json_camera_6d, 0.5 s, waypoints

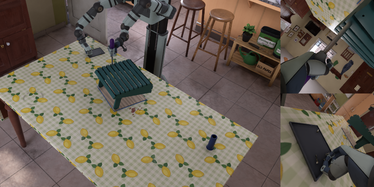R -447 -335 2423, -7 72 69, 77 48 -42, 0, tips 15 33 89, 16 45 90, 5 37 55, -8 35 49. L -188 -266 1941, 14 76 -64, 99 -10 10, 0, tips 29 -52 87, 17 -30 59, 5 -29 58, -8 -26 54. Base. Camera 1449, 7 -72 -69
{"right": {"position": [-0.447, -0.335, 2.423], "rotation": [0.633, -0.500, 0.591, 0.771, 0.476, -0.422], "gripper": 0.000, "thumb": [0.015, 0.033, 0.089], "index": [0.016, 0.045, 0.090], "middle": [0.005, 0.037, 0.055], "ring": [-0.008, 0.035, 0.049]}, "left": {"position": [-0.188, -0.266, 1.941], "rotation": [-0.009, 0.646, 0.764, 0.990, -0.102, 0.098], "gripper": 0.000, "thumb": [0.029, -0.052, 0.087], "index": [0.017, -0.030, 0.059], "middle": [0.005, -0.029, 0.058], "ring": [-0.008, -0.026, 0.054]}, "base": [0.000, 0.000, 0.000]}

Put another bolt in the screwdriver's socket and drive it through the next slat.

{"right": {"position": [-0.448, -0.336, 2.422], "rotation": [0.633, -0.502, 0.590, 0.771, 0.476, -0.423], "gripper": 0.001, "thumb": [0.015, 0.036, 0.089], "index": [0.016, 0.044, 0.090], "middle": [0.005, 0.037, 0.055], "ring": [-0.008, 0.035, 0.049]}, "left": {"position": [-0.189, -0.268, 1.940], "rotation": [-0.004, 0.647, 0.763, 0.990, -0.106, 0.095], "gripper": 0.000, "thumb": [0.029, -0.054, 0.086], "index": [0.018, -0.038, 0.048], "middle": [0.005, -0.038, 0.050], "ring": [-0.008, -0.035, 0.044]}, "base": [0.000, 0.000, 0.000]}
